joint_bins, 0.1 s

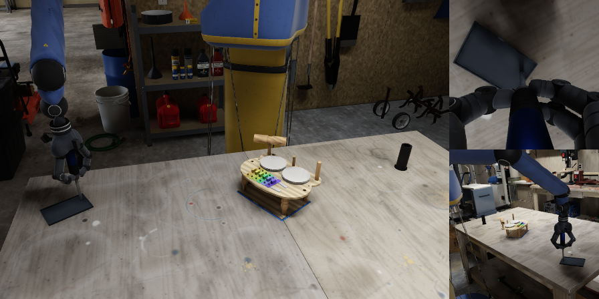R joints 88 43 -124 81 -57 6 -48, 800 -420 103, -5 1 -100, -100 4 5, 11, tips 0 -20 157, 15 14 159, -15 14 159. Torso joints 892. Base. Camera 1640 344 793, -83 -24 -50, -28 96 0

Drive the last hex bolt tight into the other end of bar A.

126 128 131 125 126 129 140 1 128 128 128 128 128 128 128 128 128 128 128 128 128
